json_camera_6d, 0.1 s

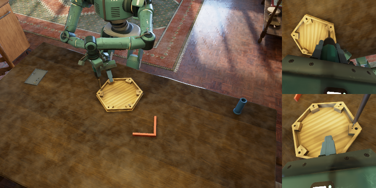R -195 -91 1428, 27 96 5, -94 28 -22, 0. L -256 -126 1275, 1 63 78, -61 -61 50, 34. Base. Camera 1111, 0 -64 -77
{"right": {"position": [-0.195, -0.091, 1.428], "rotation": [0.226, -0.015, -0.974, -0.935, 0.277, -0.221], "gripper": 0.000}, "left": {"position": [-0.256, -0.126, 1.275], "rotation": [-0.792, 0.477, -0.381, -0.610, -0.613, 0.502], "gripper": 0.034}, "base": [0.000, 0.000, 0.000]}

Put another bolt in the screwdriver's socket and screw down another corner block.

{"right": {"position": [-0.183, -0.069, 1.446], "rotation": [0.213, 0.019, -0.977, -0.950, 0.237, -0.203], "gripper": 0.000}, "left": {"position": [-0.255, -0.127, 1.274], "rotation": [-0.792, 0.476, -0.381, -0.610, -0.614, 0.500], "gripper": 0.000}, "base": [0.000, 0.000, 0.000]}
